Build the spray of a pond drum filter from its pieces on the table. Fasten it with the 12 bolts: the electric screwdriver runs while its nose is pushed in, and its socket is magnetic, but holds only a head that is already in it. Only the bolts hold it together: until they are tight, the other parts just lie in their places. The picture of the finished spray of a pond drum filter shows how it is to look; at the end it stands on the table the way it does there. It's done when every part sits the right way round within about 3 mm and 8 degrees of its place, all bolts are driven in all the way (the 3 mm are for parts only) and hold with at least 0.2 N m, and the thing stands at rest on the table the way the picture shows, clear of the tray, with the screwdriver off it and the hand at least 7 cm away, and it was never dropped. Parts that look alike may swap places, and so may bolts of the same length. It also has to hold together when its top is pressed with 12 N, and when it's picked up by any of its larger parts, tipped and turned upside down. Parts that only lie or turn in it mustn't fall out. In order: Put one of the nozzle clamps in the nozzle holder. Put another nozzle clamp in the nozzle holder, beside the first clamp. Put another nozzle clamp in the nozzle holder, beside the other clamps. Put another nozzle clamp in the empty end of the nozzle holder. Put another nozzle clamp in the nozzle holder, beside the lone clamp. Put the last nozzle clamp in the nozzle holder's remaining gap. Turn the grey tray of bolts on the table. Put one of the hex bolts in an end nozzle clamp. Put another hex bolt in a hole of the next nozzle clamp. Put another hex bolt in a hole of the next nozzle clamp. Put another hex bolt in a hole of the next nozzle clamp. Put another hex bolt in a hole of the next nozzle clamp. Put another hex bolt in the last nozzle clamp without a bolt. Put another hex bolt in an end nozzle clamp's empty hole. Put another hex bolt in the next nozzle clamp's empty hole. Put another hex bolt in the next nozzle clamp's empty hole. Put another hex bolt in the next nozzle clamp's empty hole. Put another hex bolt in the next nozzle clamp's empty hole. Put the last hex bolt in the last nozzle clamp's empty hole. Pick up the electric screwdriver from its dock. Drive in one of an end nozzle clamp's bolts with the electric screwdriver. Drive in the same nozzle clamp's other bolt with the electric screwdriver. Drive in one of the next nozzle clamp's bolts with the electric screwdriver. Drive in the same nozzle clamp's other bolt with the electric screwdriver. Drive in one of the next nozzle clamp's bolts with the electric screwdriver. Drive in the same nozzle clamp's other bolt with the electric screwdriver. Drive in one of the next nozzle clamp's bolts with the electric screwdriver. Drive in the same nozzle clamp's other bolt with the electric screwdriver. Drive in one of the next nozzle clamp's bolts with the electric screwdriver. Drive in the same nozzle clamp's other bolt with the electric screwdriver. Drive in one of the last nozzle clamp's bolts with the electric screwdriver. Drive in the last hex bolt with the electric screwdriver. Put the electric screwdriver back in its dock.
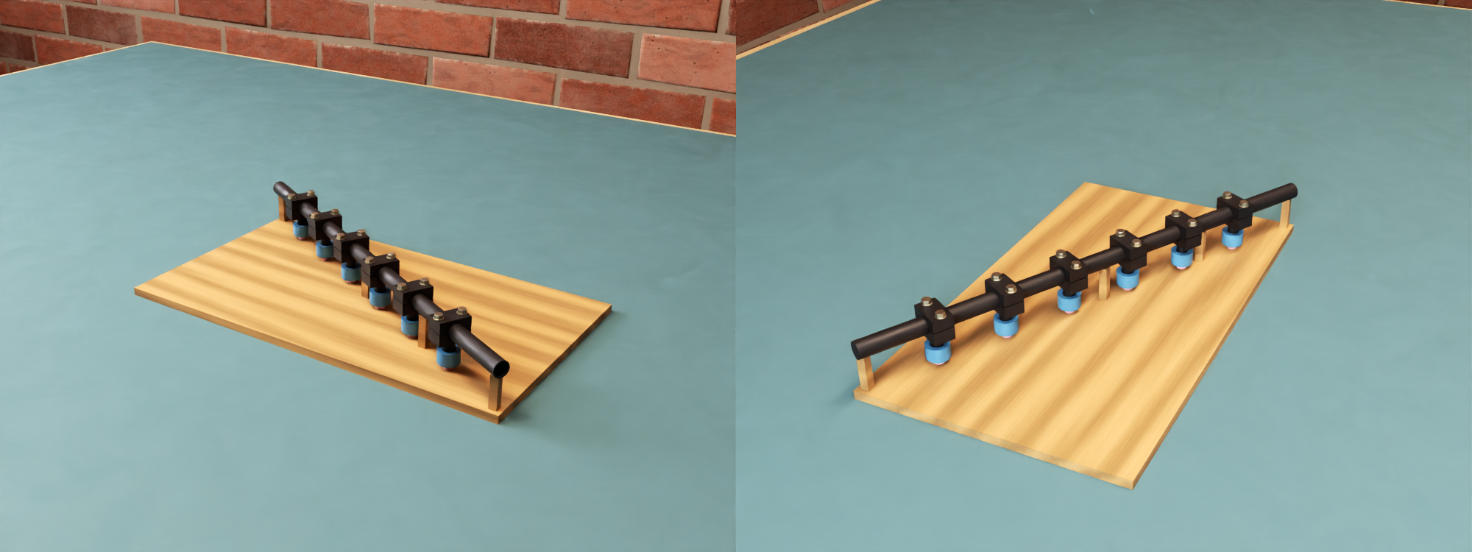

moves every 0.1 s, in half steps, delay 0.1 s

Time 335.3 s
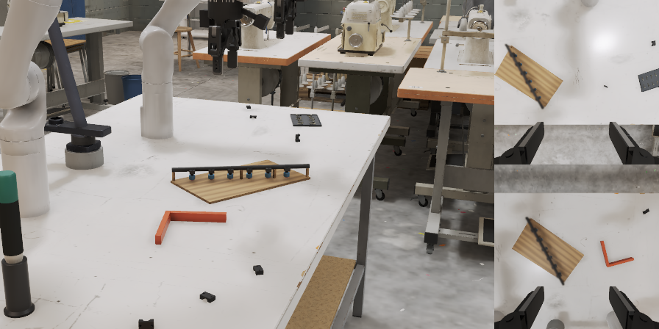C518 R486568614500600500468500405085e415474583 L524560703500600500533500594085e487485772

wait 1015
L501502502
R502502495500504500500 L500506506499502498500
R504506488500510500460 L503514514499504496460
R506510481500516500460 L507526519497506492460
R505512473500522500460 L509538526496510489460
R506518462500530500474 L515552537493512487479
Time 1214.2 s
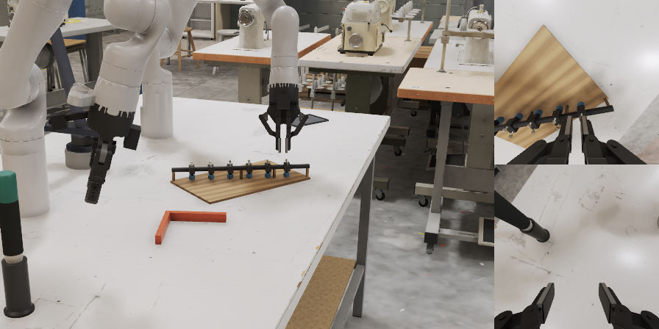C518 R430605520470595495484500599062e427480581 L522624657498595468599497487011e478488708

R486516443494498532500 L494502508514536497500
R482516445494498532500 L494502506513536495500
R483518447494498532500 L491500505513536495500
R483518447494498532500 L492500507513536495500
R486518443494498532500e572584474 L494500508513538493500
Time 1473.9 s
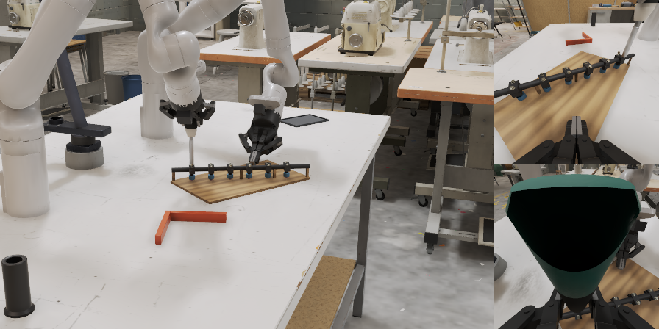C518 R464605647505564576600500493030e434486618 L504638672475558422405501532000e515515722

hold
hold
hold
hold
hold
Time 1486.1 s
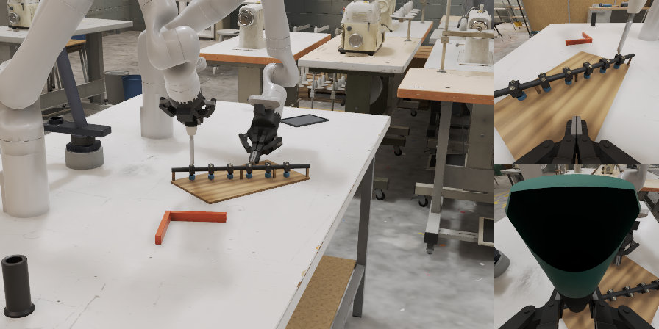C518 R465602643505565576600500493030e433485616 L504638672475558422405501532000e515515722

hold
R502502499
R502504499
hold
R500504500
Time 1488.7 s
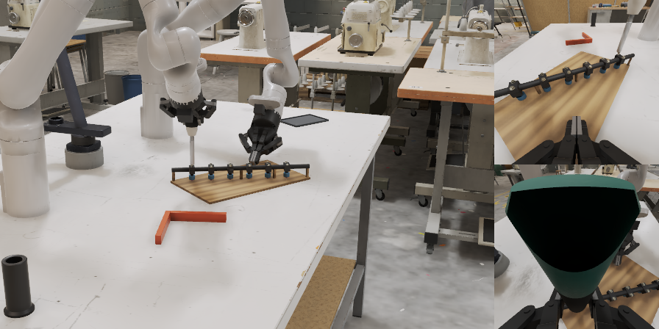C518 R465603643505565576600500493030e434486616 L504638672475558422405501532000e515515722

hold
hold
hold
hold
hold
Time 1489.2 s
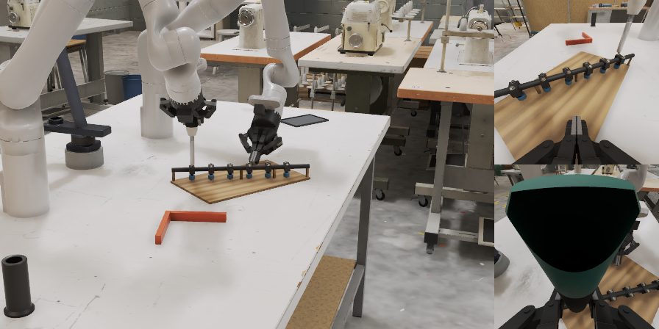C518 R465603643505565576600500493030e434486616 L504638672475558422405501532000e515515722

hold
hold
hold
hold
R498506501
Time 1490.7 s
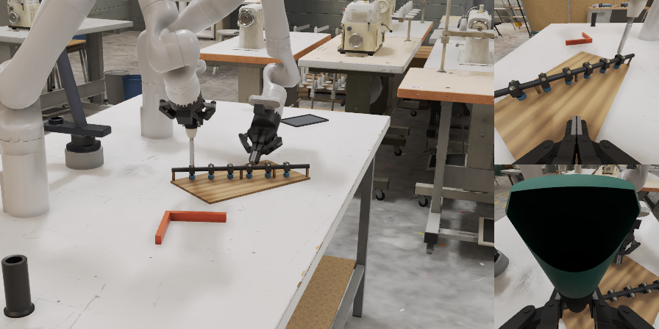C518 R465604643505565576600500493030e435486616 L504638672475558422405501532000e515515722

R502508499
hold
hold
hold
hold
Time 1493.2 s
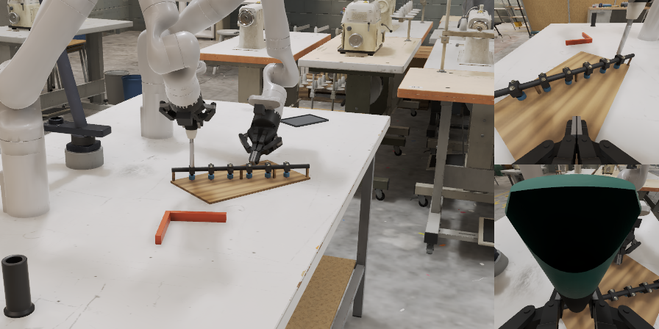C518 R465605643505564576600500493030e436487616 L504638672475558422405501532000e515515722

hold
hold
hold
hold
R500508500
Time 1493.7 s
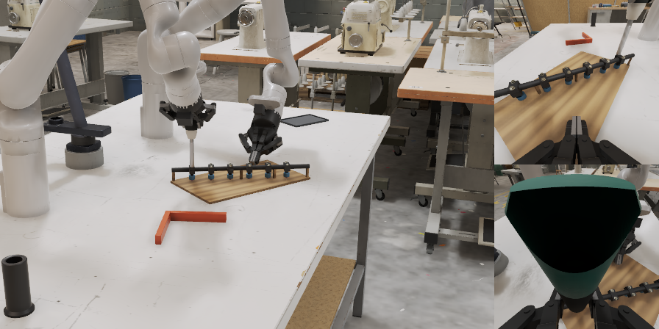C518 R465605643505565576600500493030e436487616 L504638672475558422405501532000e515515722

hold
hold
hold
hold
R500508500
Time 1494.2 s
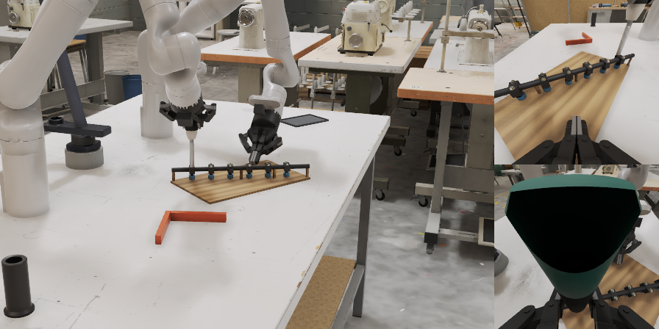C518 R465605643505564576600500493030e436487616 L504638672475558422405501532000e515515722

hold
hold
hold
hold
R499508498
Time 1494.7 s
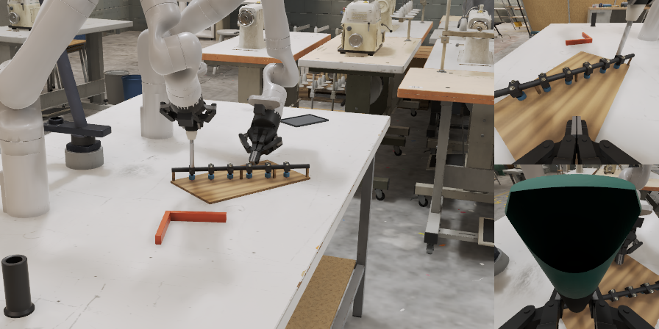C518 R465605643504565576600500495030e436487616 L504638672475558422405501532000e515515722

hold
hold
hold
R498508501
hold
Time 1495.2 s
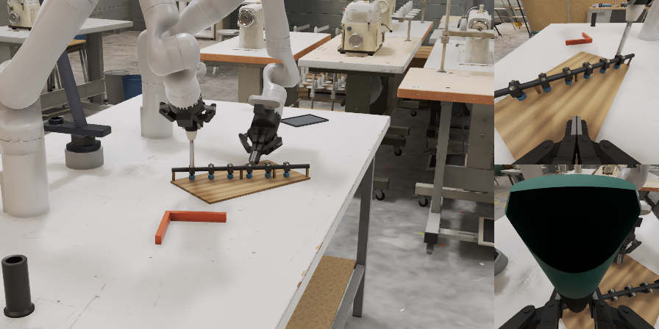C518 R465605643505564576600500493030e437487616 L504638672475558422405501532000e515515722

hold
hold
hold
hold
hold
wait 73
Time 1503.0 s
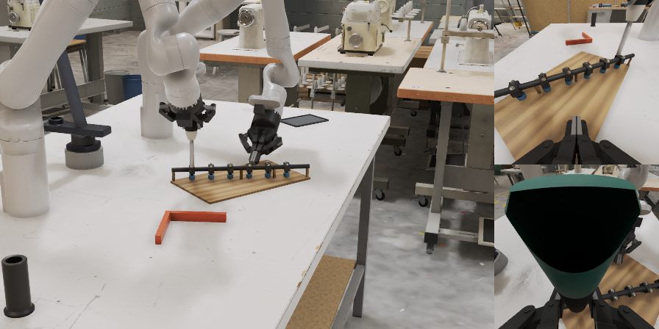C518 R465605643505565576600500493030e436487616 L504638672475558422405501532000e515515722

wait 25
R500504500
R500500500
R497492499
R497482499
R496470495500498500500
R494456489499496503500
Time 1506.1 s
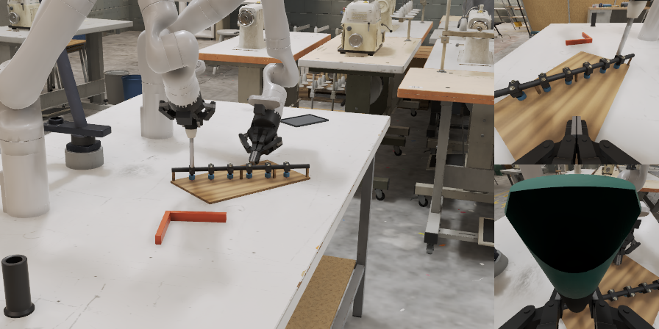C518 R465603643505564576600500493030e435486616 L504638672475558422405501532000e515515722

R489460476500492500500
R481466460500484500500
R476470439500478500500
R470472422501472502500e522508467
R468476410503470501500
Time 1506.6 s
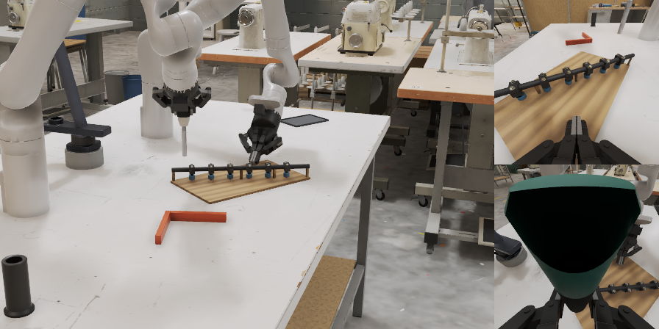C518 R460594633496565576600500506030e429481610 L504638672475558422405501532000e515515722

R466480404503468501500
R466484404501466502500
R464486405501464502500
R461486403501466502500e535522460
R461486402501466502500
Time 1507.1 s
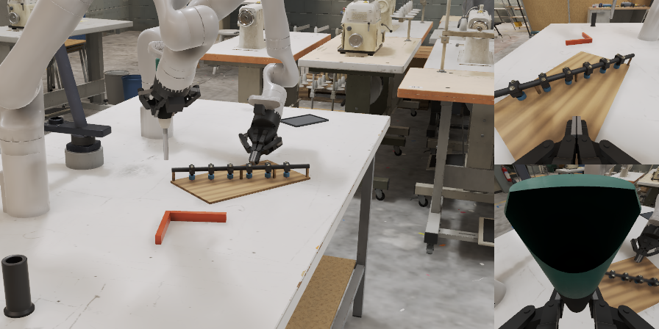C518 R451589608474565572594499534030e436485599 L504638672475558422405501532000e515515722

R459488402501466502500
R459490404501466502500
R458490407501466502500
R461486410501466502500e516516469
R461486410501466502500
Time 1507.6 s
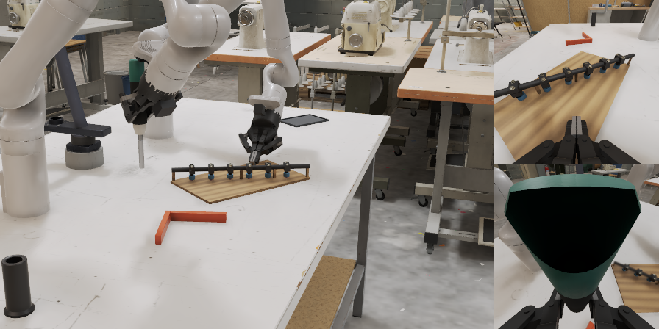C518 R440586583454565561580500560030e441489589 L504638672475558422405501532000e515515722

R462486405501466502500
R462490401501466502500
R461494402501466502500
R459496402501466502500e510512473
R459494404498466501500
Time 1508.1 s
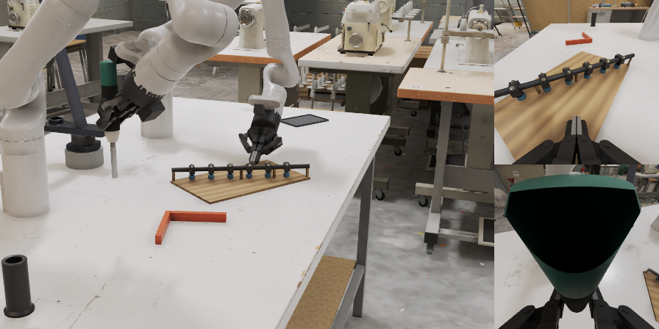C518 R431583558438564546559500580030e444492580 L504638672475558422405501532000e515515722

R464494405498466501500
R466498404501466502500
R464500405501466502500
R462502405499466503500
R462500405498464501500
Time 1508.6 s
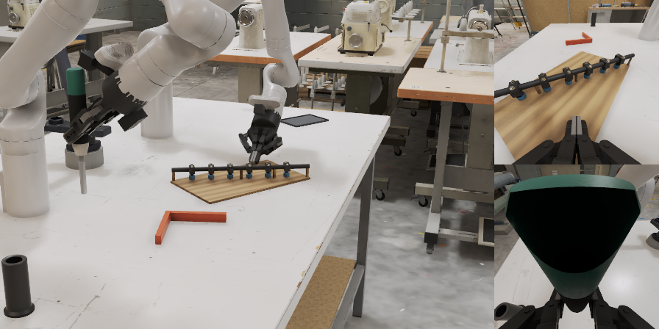C518 R421582534427564526534500594030e444493573 L504638672475558422405501532000e515515722

R466500404500464500500e497502486
R466500404500466500500
R464502405498466501500
R462502405498466501500
R464500407500466500500
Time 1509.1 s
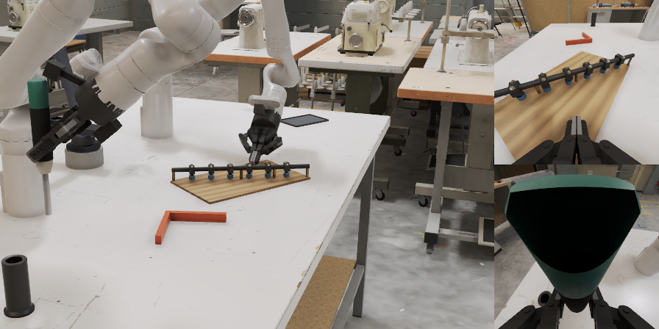C518 R411583509423564503505500600030e442494568 L504638672475558422405501532000e515515722

R471504413500470500500
R476514428498474501500
R483528447498480501500
R488542466500486500500
R491550480500492500500
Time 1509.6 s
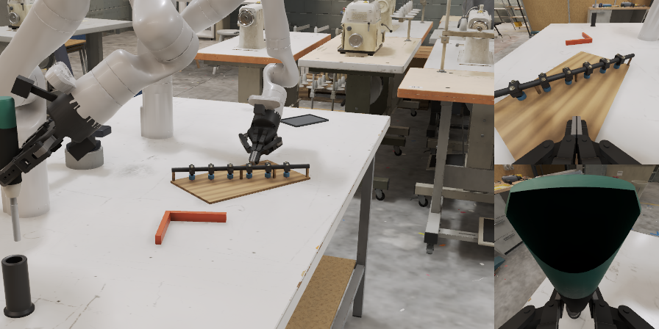C518 R405587490424564486483501599030e439493563 L504638672475558422405501532000e515515722

R495560491
R499564496
R500564500
R500558500
R503550501
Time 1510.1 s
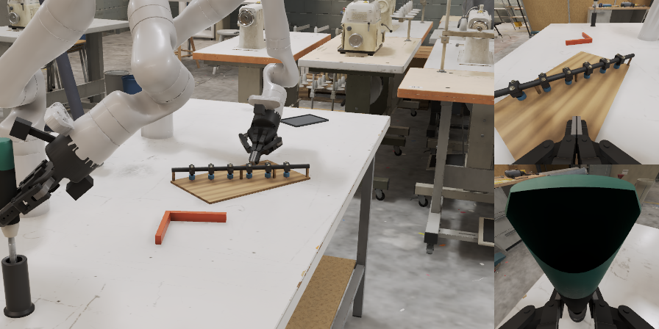C518 R404602489424563484481501598030e445500558 L504638672475558422405501532000e515515722

R503538501e521524494
R503530501
R501522502
R501516502
R502512499
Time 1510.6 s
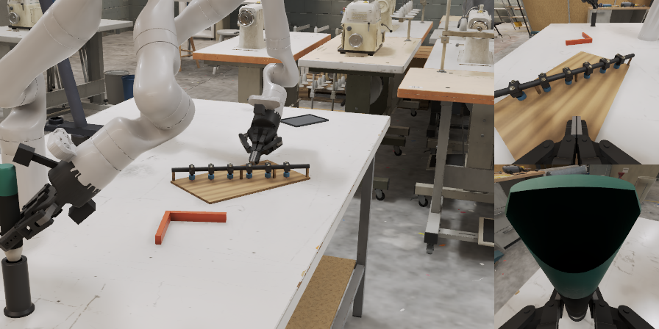C518 R404612489424564484480501598030e449506556 L504638672475558422405501532000e515515722

R502510499
R502508499
R499506498
hold
hold
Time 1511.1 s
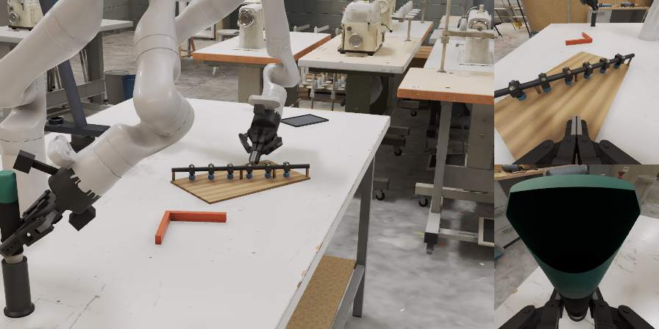C518 R404614489424564485481501598030e450507555 L504638672475558422405501532000e515515722

hold
hold
hold
hold
R502502499500500500532
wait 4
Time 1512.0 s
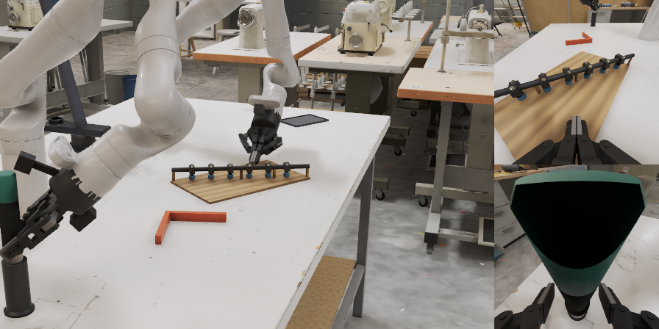C518 R405614489424564485481501598062e451508555 L504638672475558422405501532000e515515722

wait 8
L499522503504500501514
R502500499 L499520503504500501508
R506502500 L499516503
R511502502 L493510505
R519500506 L492500507
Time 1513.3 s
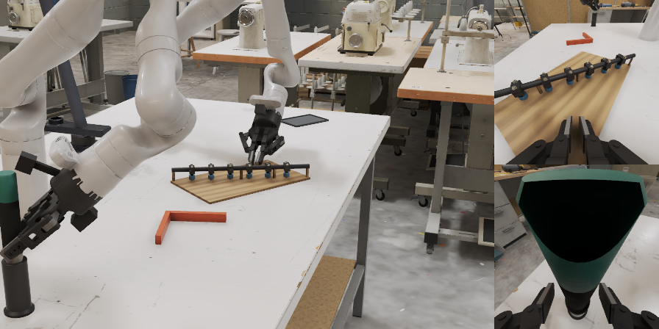C518 R405614489424564485481501598062e451508555 L505638672475558422405501531013e515515722

R530494506 L494482508
R543488506 L500460511
R551482507 L508444516
R557478511 L511442524
R553478513 L515438529e462450520
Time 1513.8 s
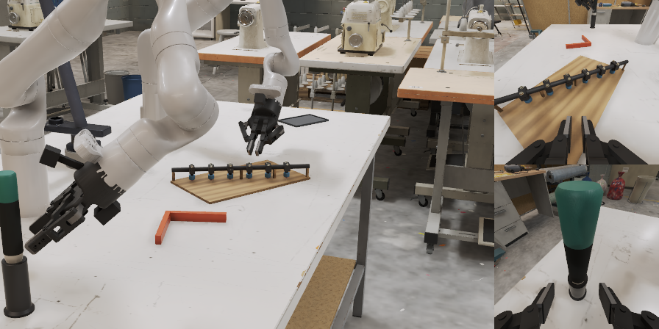C518 R415611490424564484480501598062e452509557 L505629676475559423405500531014e510508725

R549478512 L517436534
R537482508 L516440539
R525486506 L516444539
R511492502 L511452536
L510460533
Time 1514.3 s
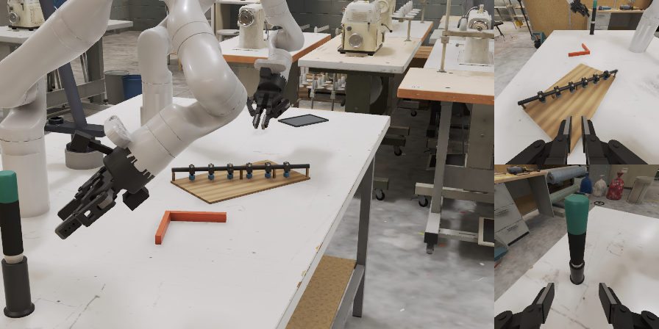C518 R425606493424564485481501598062e454509560 L509614685475559423405500531014e501496731

L506472523
L505480515
L503492508
hold
L500500500
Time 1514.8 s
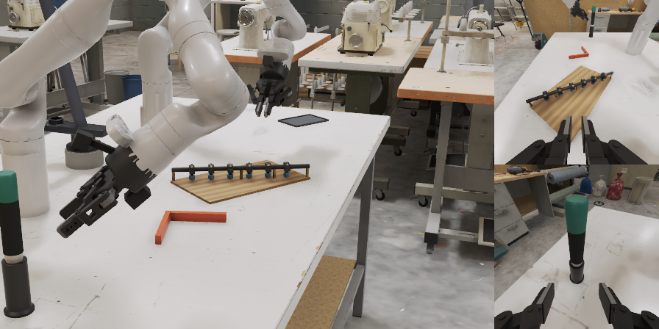C518 R426606493424564485481501598062e454509560 L510608690475559423405500531014e497491735

hold
hold
hold
hold
hold
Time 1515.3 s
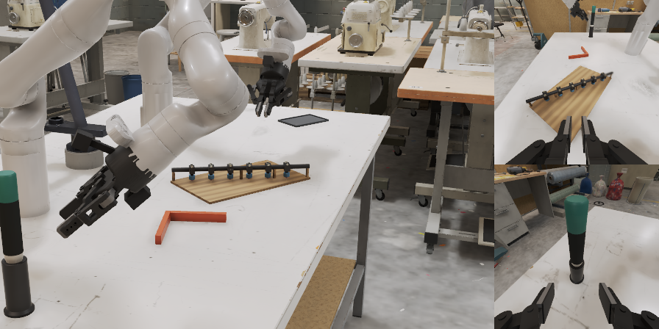C518 R425606493424564485481501598062e454509560 L510608690475559423405500532014e497491735

hold
hold
hold
hold
hold
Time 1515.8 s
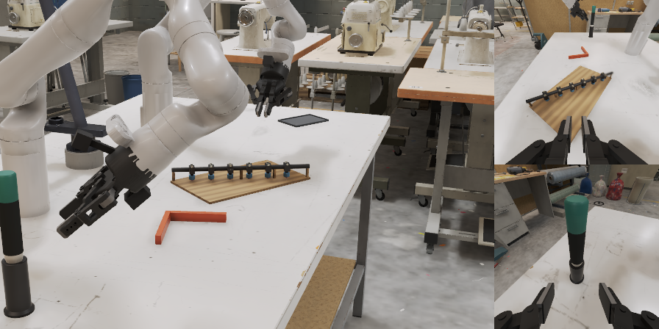C518 R425606493424564485481501598062e454509560 L510608690475559423405500532014e497491735

done
